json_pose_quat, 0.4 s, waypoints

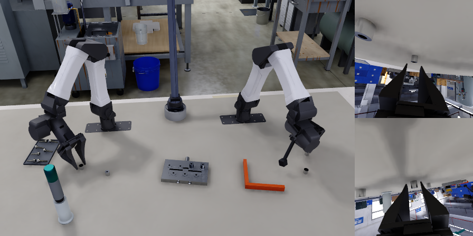R 309 -382 16, 55 52 -66, -68 73 1, 31. L 325 477 36, -32 68 -66, -90 -43 0, 31. Camera 1211 -80 847, -81 6 -58, 8 100 -1
{"right": {"position": [0.309, -0.382, 0.016], "rotation": [0.385, -0.331, 0.847, 0.155], "gripper": 0.031}, "left": {"position": [0.325, 0.477, 0.036], "rotation": [0.220, -0.768, 0.489, 0.350], "gripper": 0.031}}

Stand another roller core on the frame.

{"right": {"gripper": 0.019}}
